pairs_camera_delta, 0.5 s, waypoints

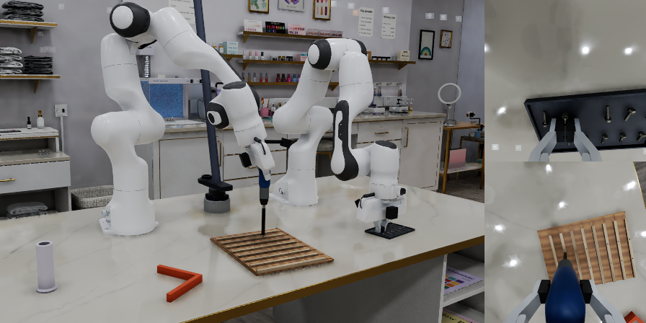R 67 38 1489, 32 91 26, 24 19 -95, 35. L 456 220 1633, -1 98 17, 83 -9 55, 2. Camera 509, 1 -98 -17

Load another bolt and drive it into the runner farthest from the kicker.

R: position x=+0 y=+5 z=+1 rotation rx=-0.2 ry=-0.5 rz=-0.1 grip=-34 | L: position x=+1 y=+0 z=+1 rotation rx=+0.1 ry=-0.6 rz=-0.1 grip=+2
